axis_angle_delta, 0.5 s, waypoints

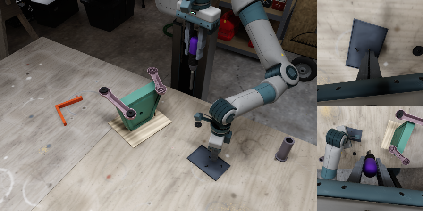R 510 285 430, 0 0 -100, -16 -99 0, 33. L 564 444 25, -1 3 -100, -98 -19 0, 2. Base. Camera 1257 616 976, -61 -38 -70, -53 85 0

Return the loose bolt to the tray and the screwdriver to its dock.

right position: 0.0 0.0 0.1; gripper: 2.3
left position: 0.1 0.0 -1.0; gripper: 0.4
